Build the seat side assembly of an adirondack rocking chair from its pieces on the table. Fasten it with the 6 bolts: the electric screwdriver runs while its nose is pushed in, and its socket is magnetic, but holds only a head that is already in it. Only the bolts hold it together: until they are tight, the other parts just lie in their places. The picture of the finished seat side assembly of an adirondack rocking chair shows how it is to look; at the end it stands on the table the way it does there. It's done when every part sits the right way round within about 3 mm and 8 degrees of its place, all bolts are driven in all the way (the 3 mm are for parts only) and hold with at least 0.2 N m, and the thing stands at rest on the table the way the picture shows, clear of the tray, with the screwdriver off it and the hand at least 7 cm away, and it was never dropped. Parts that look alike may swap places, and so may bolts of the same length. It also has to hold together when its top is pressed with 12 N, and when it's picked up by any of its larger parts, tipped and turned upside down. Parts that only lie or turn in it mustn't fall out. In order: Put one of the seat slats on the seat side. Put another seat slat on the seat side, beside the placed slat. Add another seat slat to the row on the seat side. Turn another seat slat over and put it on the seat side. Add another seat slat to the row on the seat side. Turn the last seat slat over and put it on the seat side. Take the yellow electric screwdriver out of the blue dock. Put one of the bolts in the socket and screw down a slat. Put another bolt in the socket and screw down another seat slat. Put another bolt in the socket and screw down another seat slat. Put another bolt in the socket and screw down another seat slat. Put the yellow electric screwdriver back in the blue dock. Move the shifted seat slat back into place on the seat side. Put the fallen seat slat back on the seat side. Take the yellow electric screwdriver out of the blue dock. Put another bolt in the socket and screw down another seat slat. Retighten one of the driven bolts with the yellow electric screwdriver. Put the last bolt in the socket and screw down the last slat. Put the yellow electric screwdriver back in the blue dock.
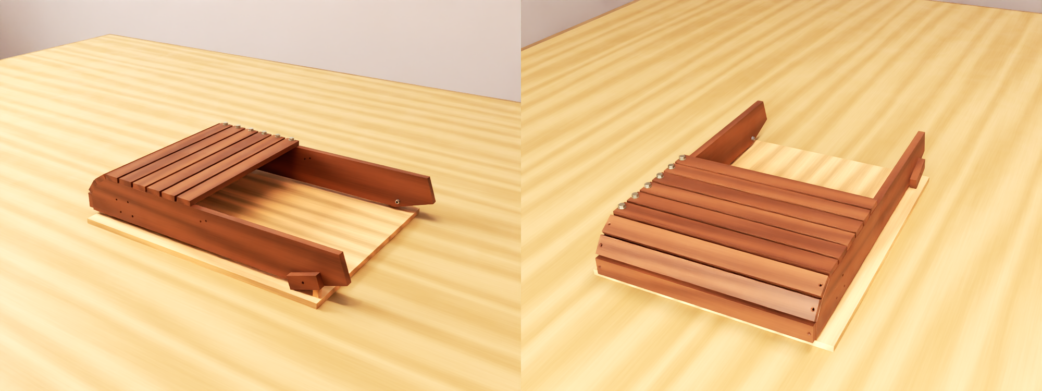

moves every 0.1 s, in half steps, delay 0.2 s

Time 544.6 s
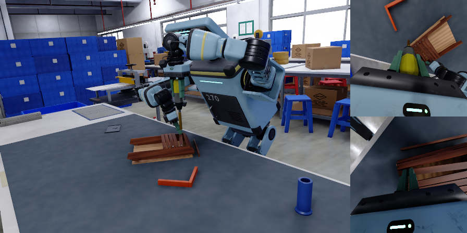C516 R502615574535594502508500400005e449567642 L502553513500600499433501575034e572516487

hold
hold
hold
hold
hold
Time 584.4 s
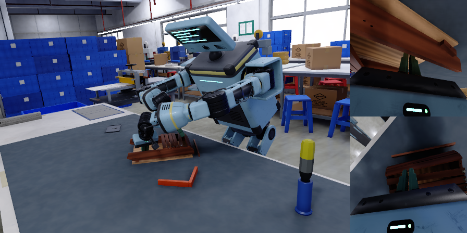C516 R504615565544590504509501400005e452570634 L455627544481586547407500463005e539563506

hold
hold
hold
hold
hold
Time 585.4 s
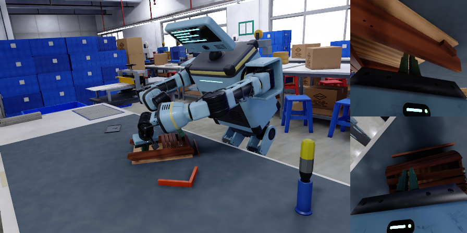C516 R504615565544590504508501400005e452570634 L455627544481586547407500463005e539563506

hold
hold
hold
hold
hold
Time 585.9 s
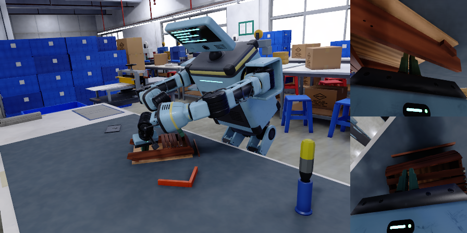C516 R504615565544590504508501400005e452570634 L455627544481586547407500463005e539563506

L501520504
L501522504
L500526502
R496500499500498500500
R493500497500496500500
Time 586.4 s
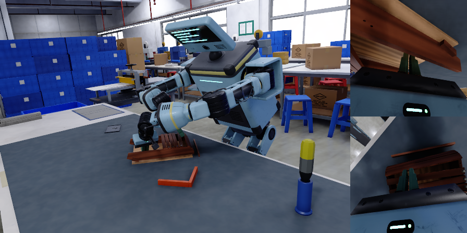C516 R504615565543590504508501400005e452570634 L455627544481586547407500463005e539563506

R491500498
R489502498500498500500
R490502500500496500500
hold
R489504498
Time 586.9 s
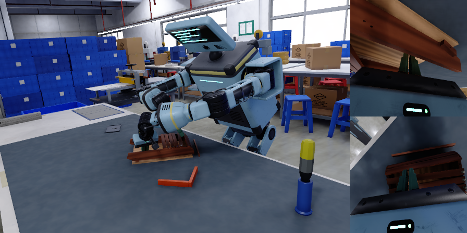C516 R504615565544590505511500401005e452570634 L455627544481586547407500463005e539563506

hold
hold
hold
hold
hold
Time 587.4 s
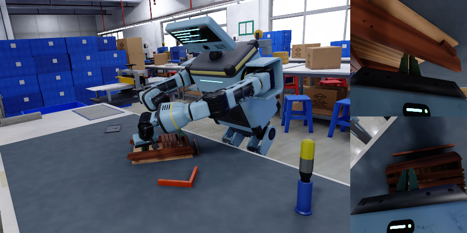C516 R504615565544590506512500401005e452570634 L455627544481586547407500463005e539563506

hold
hold
hold
hold
hold
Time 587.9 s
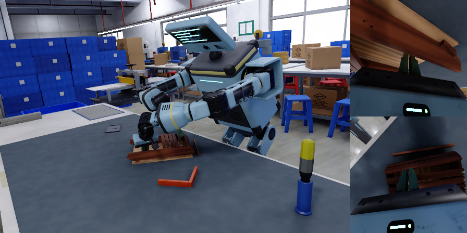C516 R504615565544590506512500401005e452570634 L455627544481586547407500463005e539563506

hold
hold
hold
hold
hold
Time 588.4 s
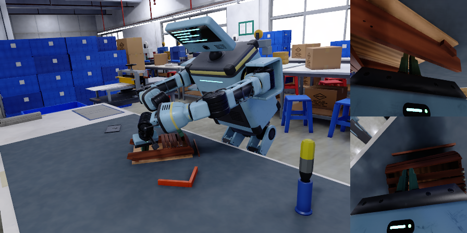C516 R503615565544590506512500401005e452570634 L455627544481586547407500463005e539563506

hold
hold
hold
hold
hold
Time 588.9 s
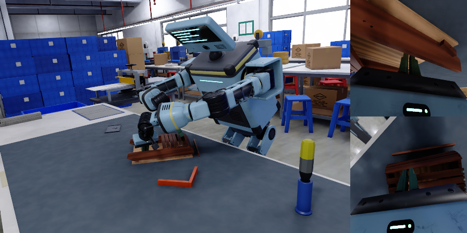C516 R503615565544590506512500401005e452570634 L455627544481586547407500463005e539563506

hold
hold
hold
hold
hold
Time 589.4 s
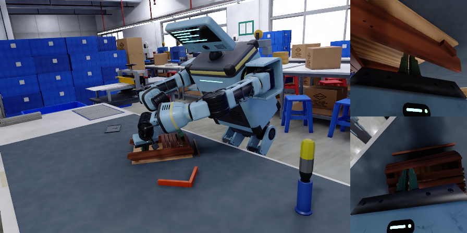C516 R503615565544590506512500401005e452570634 L455627544481586547407500463005e539563506

hold
hold
hold
hold
hold
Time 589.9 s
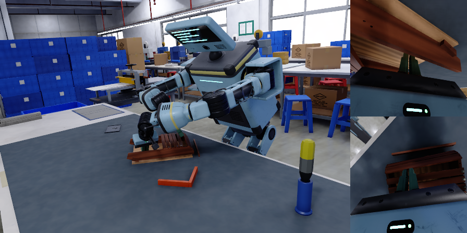C516 R503615565543590506512500401005e452570634 L455627544481586547407500463005e539563506

hold
hold
hold
hold
hold
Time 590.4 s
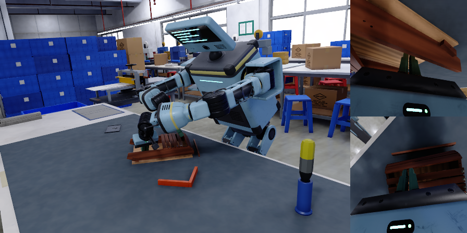C516 R503615565543590506512500401005e452570634 L455627544481586547407500463005e539563506

hold
hold
hold
hold
hold
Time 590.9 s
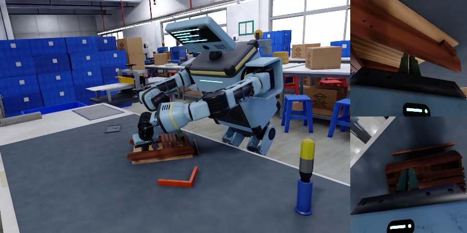C516 R503615565543590506512500401005e452570634 L455627544481586547407500463005e539563506

hold
hold
hold
hold
hold
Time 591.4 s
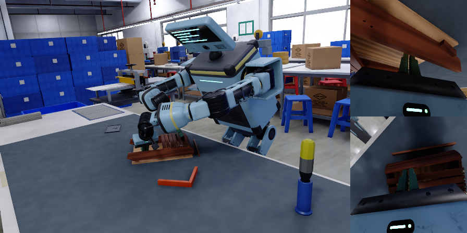C516 R503615565543590506512501401005e452570634 L455627544481586547407500463005e539563506

hold
hold
hold
hold
hold
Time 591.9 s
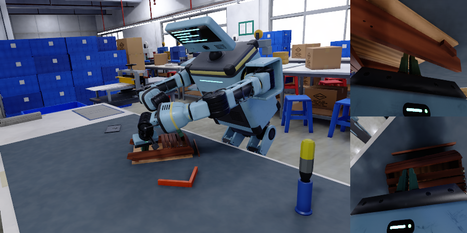C516 R503615565543590506512501401005e452570634 L455627544481586547407500463005e539563506

hold
hold
hold
hold
hold
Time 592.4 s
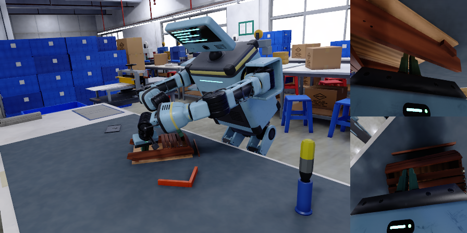C516 R503615565543590506512501401005e452570634 L455627544481586547407500463005e539563506

hold
hold
hold
hold
hold
